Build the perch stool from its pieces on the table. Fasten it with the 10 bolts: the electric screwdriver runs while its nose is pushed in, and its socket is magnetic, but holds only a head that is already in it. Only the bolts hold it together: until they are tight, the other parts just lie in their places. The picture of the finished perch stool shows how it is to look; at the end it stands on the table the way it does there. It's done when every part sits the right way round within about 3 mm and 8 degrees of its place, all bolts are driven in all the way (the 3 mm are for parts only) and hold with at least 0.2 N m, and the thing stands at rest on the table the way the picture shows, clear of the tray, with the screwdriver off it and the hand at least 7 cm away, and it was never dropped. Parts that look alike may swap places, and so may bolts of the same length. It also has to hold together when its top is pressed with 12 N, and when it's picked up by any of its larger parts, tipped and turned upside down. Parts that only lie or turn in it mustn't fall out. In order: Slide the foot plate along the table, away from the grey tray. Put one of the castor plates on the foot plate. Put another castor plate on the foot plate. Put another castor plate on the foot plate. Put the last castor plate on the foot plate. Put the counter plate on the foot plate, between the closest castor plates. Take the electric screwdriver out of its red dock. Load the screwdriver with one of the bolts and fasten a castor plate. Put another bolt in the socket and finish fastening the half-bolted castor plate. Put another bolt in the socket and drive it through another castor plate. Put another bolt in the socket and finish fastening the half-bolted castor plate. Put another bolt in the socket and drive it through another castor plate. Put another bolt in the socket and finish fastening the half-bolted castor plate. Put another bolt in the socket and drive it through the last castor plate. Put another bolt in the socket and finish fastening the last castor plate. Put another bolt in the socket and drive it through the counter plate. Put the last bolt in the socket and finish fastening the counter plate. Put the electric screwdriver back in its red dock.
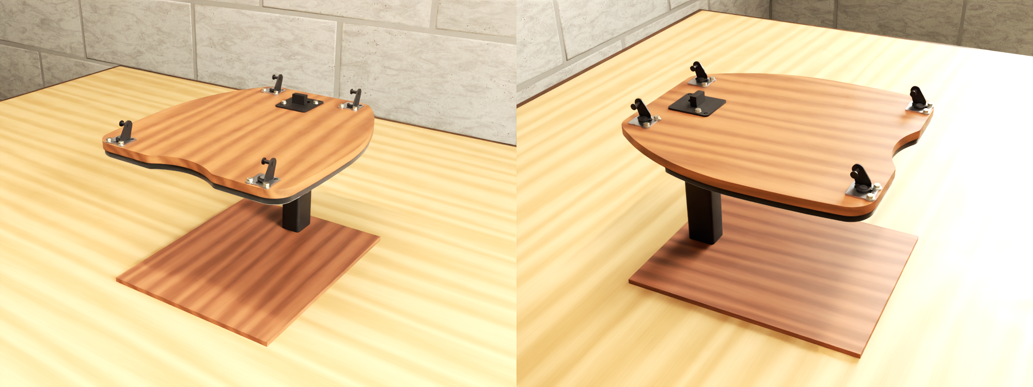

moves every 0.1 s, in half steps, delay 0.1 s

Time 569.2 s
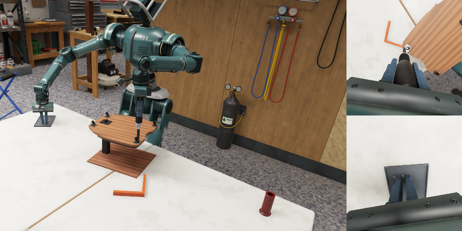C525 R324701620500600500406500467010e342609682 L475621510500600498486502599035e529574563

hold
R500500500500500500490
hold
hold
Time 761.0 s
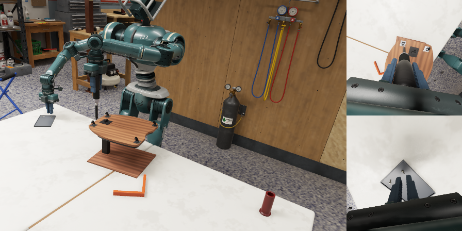C525 R324693641500600500594500465012e340604706 L422613545499600499536501593035e495569562

L498520499
L498518499
L500516500
L501512503
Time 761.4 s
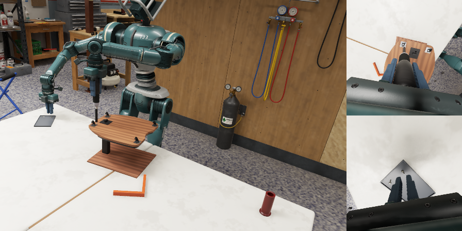C525 R324693641500600500594500465012e340604706 L421618545499600499536501593035e495571561

L501508503
L498504503
L497502505
L498502503
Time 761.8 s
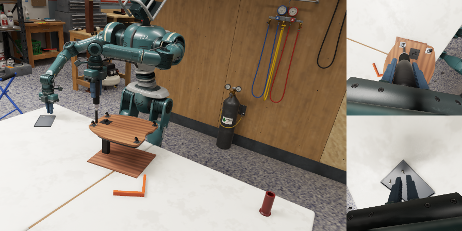C525 R324693641500600500594500465012e340604706 L421620546499600499536501593035e495572561

L498498499
L500496496
L502498497
L504500500
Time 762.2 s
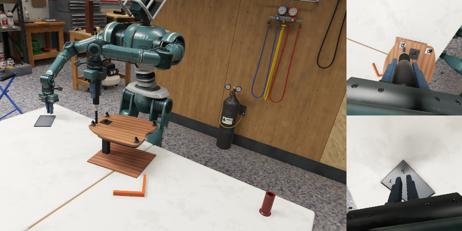C525 R324693641500600500594500465012e340604706 L421620545500600499536501593035e495573561

L503500502
hold
L499498502
hold
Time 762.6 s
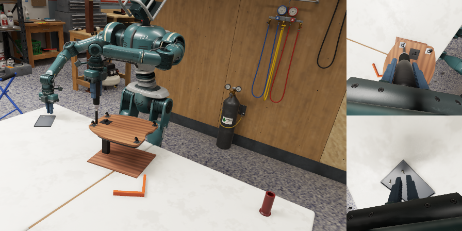C525 R324693641500600500594500465012e340604706 L422620546499600499536501593035e496573561

hold
L500498500
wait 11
L500498500
hold
R500502500 L500502500
R502508501 L500506500
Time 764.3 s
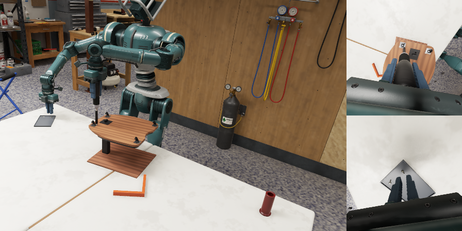C525 R324693641500600500594500465012e340604706 L421620546499600499536501593035e495573561

R502514501 L500510500
R500518500500502500500 L499512502
R499520497 L500514500
R500522496 L500512500
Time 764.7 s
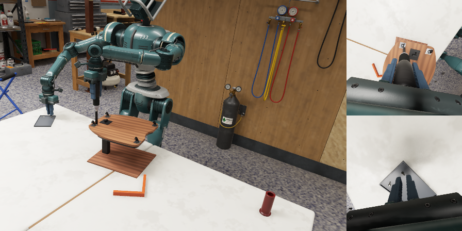C525 R324696641500600500593500464012e340605705 L421621546499600499536502593035e495573561

R499520497 L500512500
R498518499
R498514499 L500510500
R499510497
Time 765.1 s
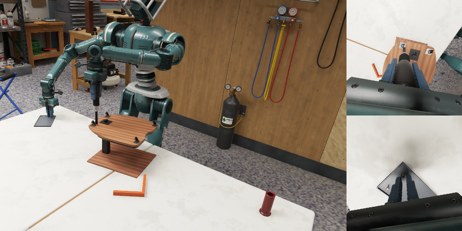C525 R324700641500600500593500464012e341607703 L421622546499600499536501593035e495574561

R498506499
hold
hold
R499500497500500500488
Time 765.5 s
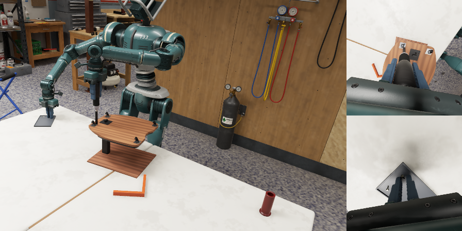C525 R324701640500600500593500464012e341608703 L421622546499600499536501593035e495574561

hold
hold
hold
hold
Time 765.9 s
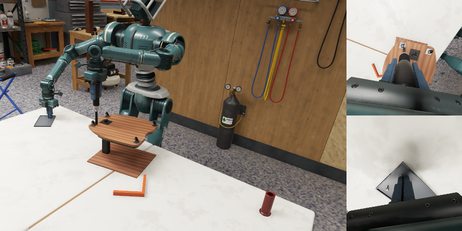C525 R324701640500600500593500464002e341608703 L421622546499600499536501593035e495574561

hold
R500500500 L499508497
L499510497
R500500500
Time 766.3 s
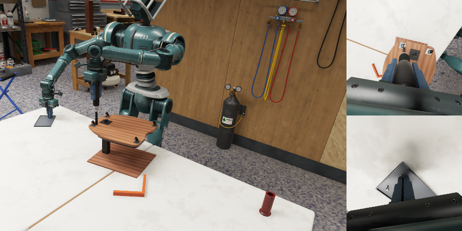C525 R324701640500600500593500464002e341608703 L421622546500600499536501593035e495574561

L500510500
R500498500
R502488501
R502478501
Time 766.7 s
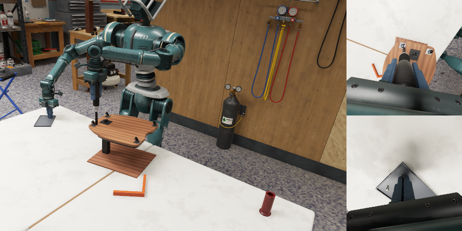C525 R324701640500600500593500464002e341608703 L421622546500600499536501593035e495574561

R500470500
R501466498
R499472497 L500510500
R497480498
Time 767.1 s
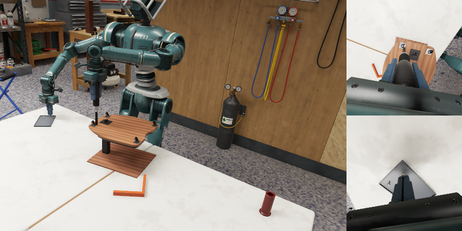C525 R324694640500600500593500464002e340605705 L421622546500600499536501593035e495574561

R498490499
hold
L498510499
hold
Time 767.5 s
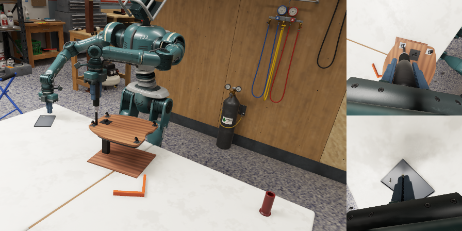C525 R324692640500600500593500464002e340604706 L421622546500600499536501593035e495574561

hold
hold
hold
hold
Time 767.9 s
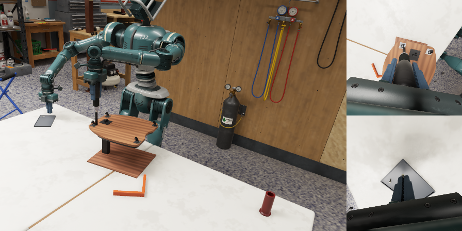C525 R324693640500600500593500464002e340604706 L421622546500600499536501593035e495574561

hold
hold
hold
hold
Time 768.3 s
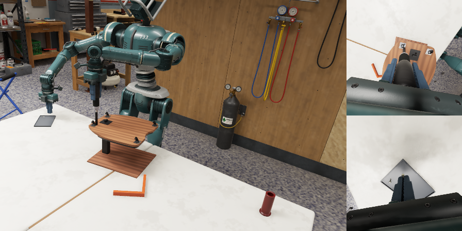C525 R324693640500600500593500464002e340604706 L421622546500600499536501593035e495574561

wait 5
L500506500
L500498500
L500484500
L498472499
L499454497
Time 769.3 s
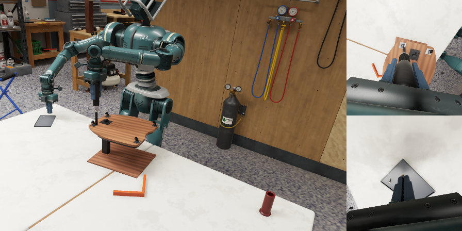C525 R324693640500600500593500464002e340604706 L421621546500600499536501593035e495573561

L502456501
L501466503
L502474501
R500500500 L500482500
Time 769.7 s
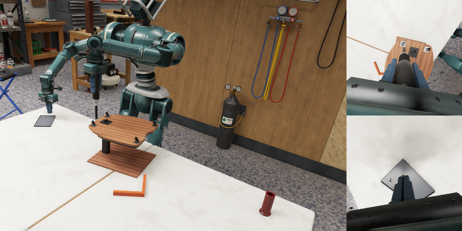C525 R324693640500600500593500464002e340604706 L421613546499600499536501593035e495570562

hold
L500496500
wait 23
R503500499500502500500 L499498502
R516494488498510495500 L496494507500496500500
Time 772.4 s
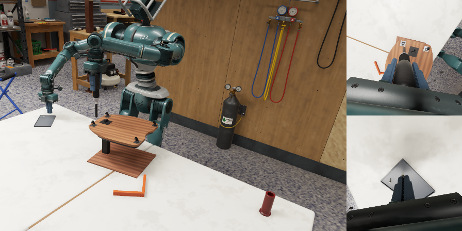C525 R324693640500600500593500464002e340604706 L421611545499600499536501593035e494569562

R531488476494518485500 L491490516500492500500
R551480462491532475500 L485486526500490500500
R566474452489542466500 L482484533500486500500
R576466441490548460500 L476482539500482500500
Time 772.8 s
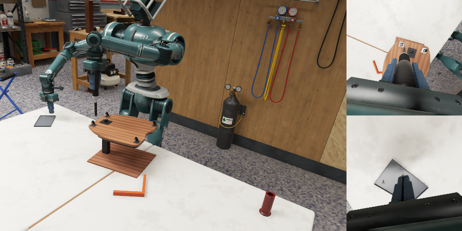C525 R330690636510599496587490452002e340605705 L420610548500600499532501595035e493568562

R582458435493554455500 L471480548500480500500
R587456434498554451500 L468484553500478500500
R593454431500552447500 L465488558500474500500
R593456431504550447500 L465494558500474500500
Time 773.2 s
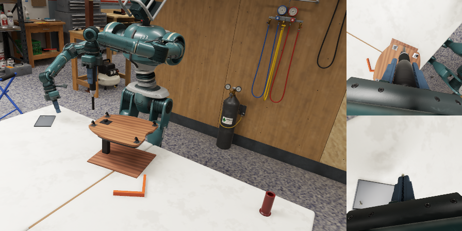C525 R347682623536592483556464425002e341607702 L414607558500600499518501598035e488566564

R596456430508548445500e510522474 L464496560502474501500
R594458433511546442500 L465502558502476501500
R591456434514542442500 L465506554500476500500
R590454433518538439500 L469512551500478500500
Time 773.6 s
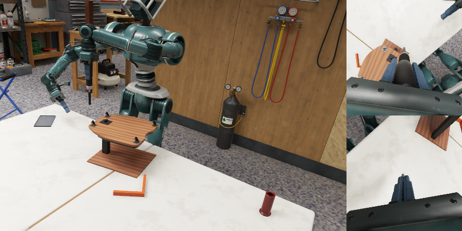C525 R367673609561573470510456411002e343612697 L406606570499600499499501600035e481565566

R584454435521534438500 L474516547500480500500
R578456438521530441500 L478518540500482500500
R571458441519524444500 L481516535500484500500
R559462451517518452500 L484512525500486500500
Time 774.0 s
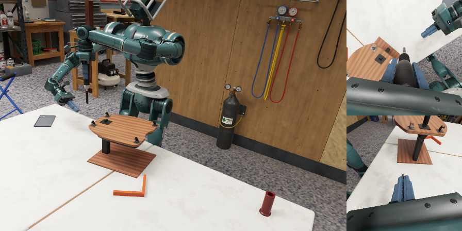C525 R385663595579547462471474408002e348619689 L400610580500600499484501599035e474566569

R551470462517514461500 L486510522500490500500
R538476473514508471500 L489508519500492500500
R527480481509506480500 L492508518499494502500
R515488490504504489500
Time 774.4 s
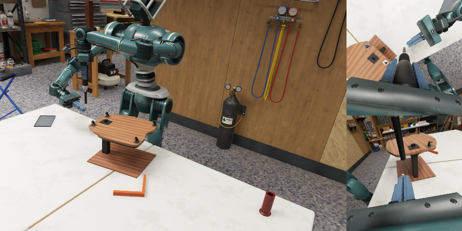C525 R396657587586528458457497410002e353624683 L397612585500600499476501597035e471567571

hold
hold
hold
hold
hold
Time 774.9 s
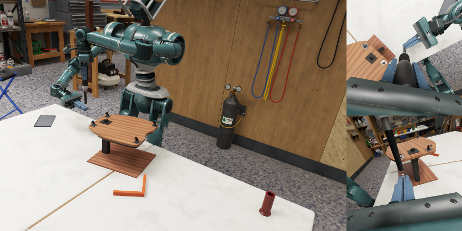C525 R397655585587524457455500411002e354625682 L397613586499600499474501597035e470568571

hold
hold
hold
hold
hold
L499498502
hold
hold
L500498500
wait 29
L503502499
L503506499
L505512498
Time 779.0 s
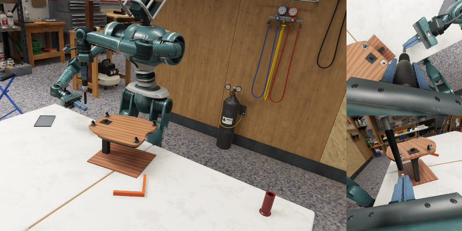C525 R397655585587524457455500411002e354625682 L397613586499600499474501597035e470568571

L505514498
R500498500 L503512499
L502510501
L499508502
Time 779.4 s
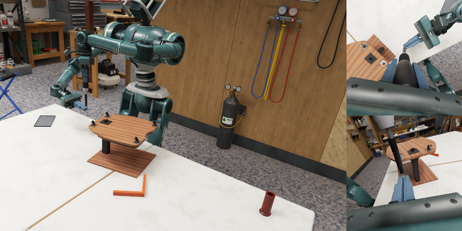C525 R397655585587524457455500411002e354625682 L398616585499600498474501597035e471569570

L498506503
L496504503
hold
L499498497
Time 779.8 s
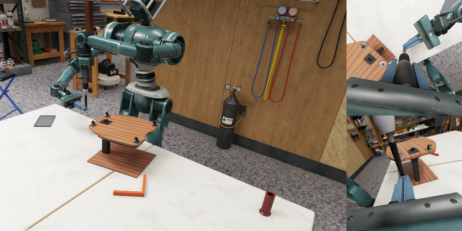C525 R397655585587525457455500411002e353625682 L397618586499600498474501597035e471570570

hold
L504498497
L504500500
L503500504
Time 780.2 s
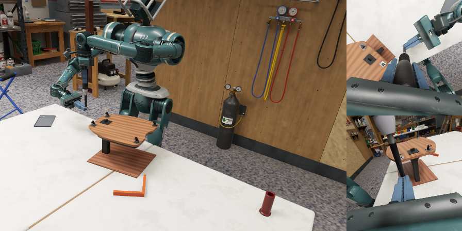C525 R397655585587524457455500411002e353625682 L397617585499600499474501597035e471570570

hold
L499500502
L499500497
hold
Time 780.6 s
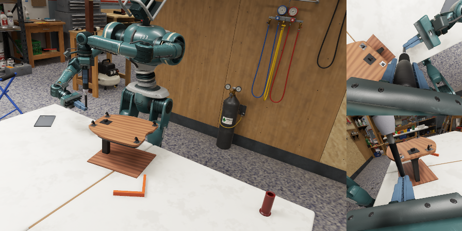C525 R397655585587524457455500411002e353625682 L397618586499600498474501597035e471570570

hold
L500500500
hold
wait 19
R500500500500500500514 L499502502
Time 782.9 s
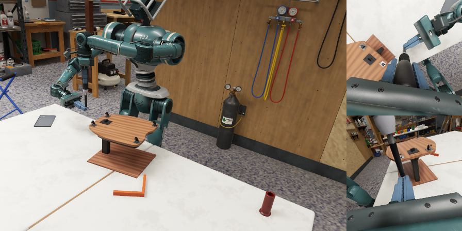C525 R397655585587525457455500411002e353625682 L397618585499600499474501597035e471570570

R500500500500500500508
hold
R486498508 L500490500
R468496517 L500480500502500501500
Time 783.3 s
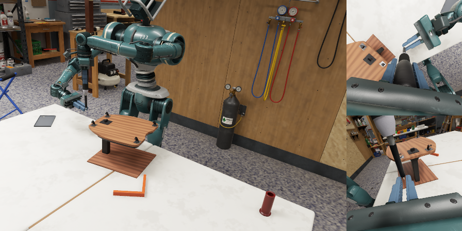C525 R397655585587525457455500411010e353625682 L397618586499600498474501597035e471570570

R445502533514502499500 L505470496
R428512547533504498500 L509468491
R417526559556508499500e461454524 L518468485
R413538566573512500500 L526466478
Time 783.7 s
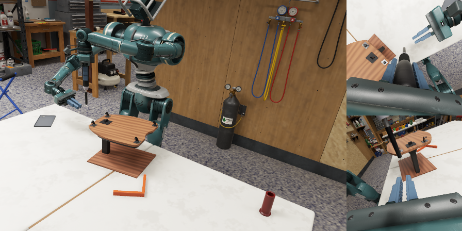C525 R385656593586531459453515413010e350621686 L398613584499600499474501597035e472568570

R413542566581518502500 L534468471
R418546565584524505500 L541470468
R420546561586530509500 L546476466
R421546559585534511500 L547480464
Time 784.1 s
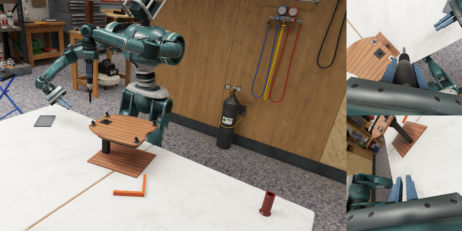C525 R367666606580553472441557443010e343612690 L406606578499600499474501597035e479565567

R422544555584540514500 L547490464
R424544554579544519500 L545498463501500498500
R423540556575546521500 L545506463
R422538558573550525500 L544510465
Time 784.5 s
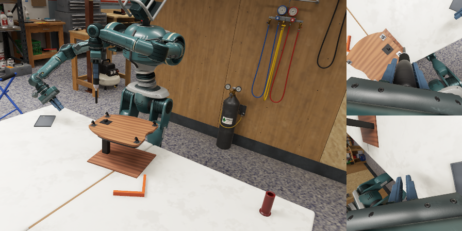C525 R351675618566574488426567502010e340605689 L416605571499600500474500597035e489565564

R419540560570554530500 L541514468
R415546563566556534500 L534516471
R414546564557554534500 L529516477
R418542562549552532500 L524516481501500498500
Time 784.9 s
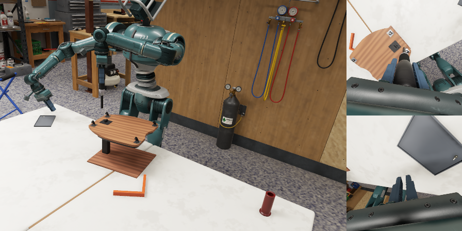C525 R333684631547588506427536558010e339602687 L424608564499600500474500597035e497567561

R426534555539544529500 L523514483
R439526544528532524500 L519510486
R456518530517522519500 L514506487
R466514520511514513500 L508504493
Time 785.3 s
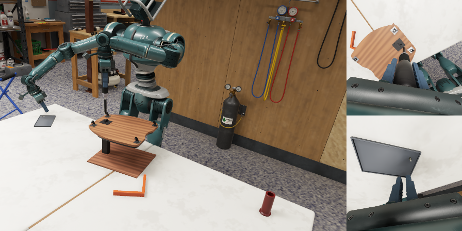C525 R318690641533593517444505582010e340603685 L429611561500600500474500597035e502569561

R481510510506508506500 L505502496
R491504504
L500498500
hold
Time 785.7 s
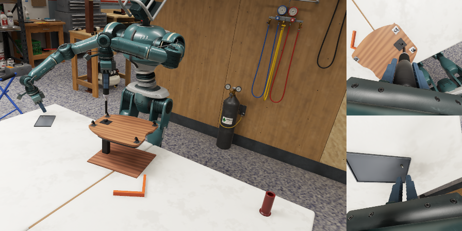C525 R315692643531593519448500585010e340604683 L429612560500600500474500597035e504570560

hold
hold
hold
hold
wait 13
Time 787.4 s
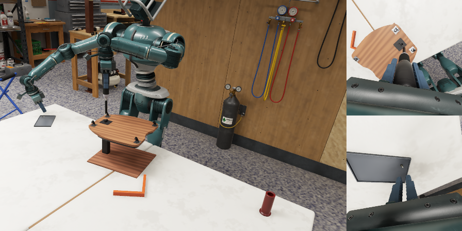C525 R315692643531593519448500585010e340603683 L429612560500600500474500597035e504570560

hold
hold
hold
hold
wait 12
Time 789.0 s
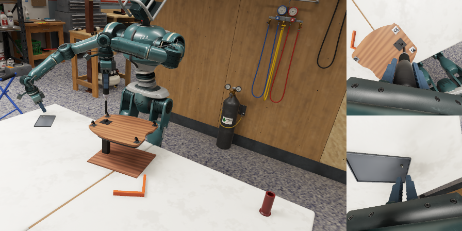C525 R315692643531593519448500585010e340603683 L429612560500600500474500597035e504570560

hold
hold
hold
hold
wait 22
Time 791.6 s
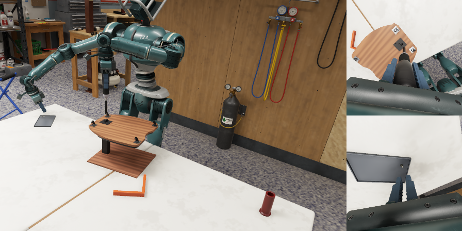C525 R315692643531593519448500585010e340603683 L429612560500600500474500597035e504570560

hold
hold
hold
hold
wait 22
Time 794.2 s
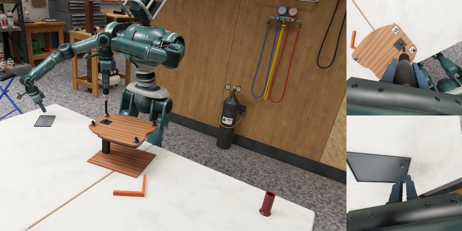C525 R315692643531593519448500585010e340603683 L429612560500600500474500597035e504570560

hold
hold
hold
hold
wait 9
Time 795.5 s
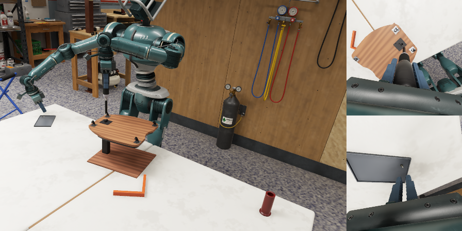C525 R315692643531593519448500585010e340603683 L429612560500600500474500597035e504570560

hold
hold
hold
hold
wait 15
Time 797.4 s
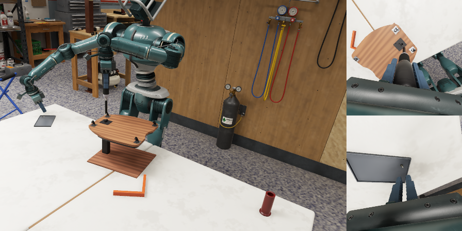C525 R315692643531593519448500585010e340603683 L429612560500600500474500597035e504570560

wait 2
L500500500
L500504500
L502508501
L502512501
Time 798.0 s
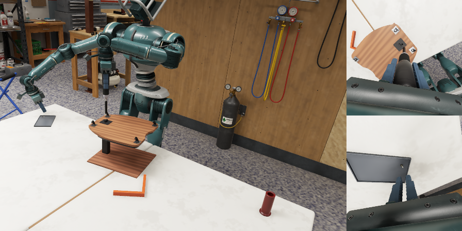C525 R315692643531593519448500585010e340603683 L429613560500600500474500597035e504570560

L501514498
L501516498
L501516498
L501516498
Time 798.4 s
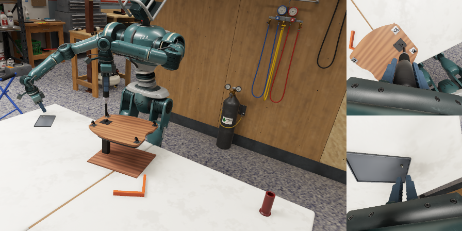C525 R315692643531593519448500585010e340603683 L430616560500600500474500597035e504572560

L501514498
L500510500
L498504503
L494500506
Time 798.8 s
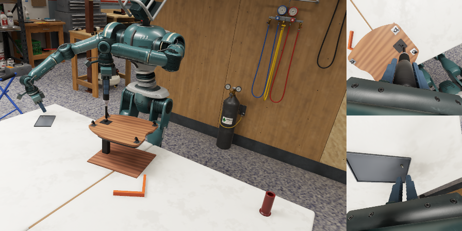C525 R315692643531593519448500585010e340603683 L430619560500600500474500597035e504573560

L493500505
L496500500
L497500496
L502500497
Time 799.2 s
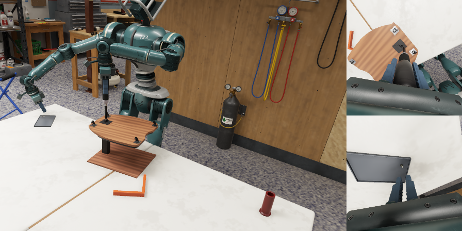C525 R315692643531593519448500585010e340603683 L429619560501600500474500597035e503573560

L505500498
L505502503
hold
L499504502
